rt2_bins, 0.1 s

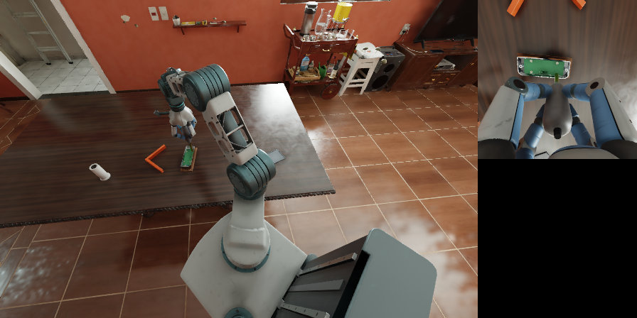R 606 -190 165, 2 -2 -100, 2 -100 2, 27, tips 0 -24 156, 23 0 156, 0 22 156, -23 0 156. Base. Head -48 53. Camera -11 108 796, 40 -45 -80, -74 -67 0

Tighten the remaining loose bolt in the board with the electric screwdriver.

0 128 128 128 128 127 128 236 128 128 128 128 128 128 128 128 128 128 128 128 128 128 128 128 128
